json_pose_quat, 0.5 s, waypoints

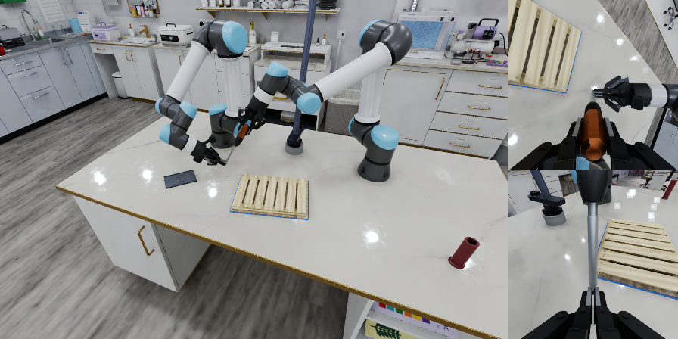R 364 -254 100, -39 68 -62, 87 49 0, 1. L 306 -151 263, 26 -43 -86, 43 -75 50, 29. Camera 1223 292 805, -73 -32 -60, -39 92 -3
{"right": {"position": [0.364, -0.254, 0.100], "rotation": [0.376, -0.455, -0.778, -0.217], "gripper": 0.001}, "left": {"position": [0.306, -0.151, 0.263], "rotation": [0.251, 0.933, 0.250, 0.071], "gripper": 0.029}}

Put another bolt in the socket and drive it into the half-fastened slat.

{"right": {"position": [0.362, -0.251, 0.106], "rotation": [0.375, -0.455, -0.778, -0.217], "gripper": 0.000}, "left": {"position": [0.306, -0.151, 0.261], "rotation": [0.253, 0.932, 0.250, 0.072], "gripper": 0.010}}
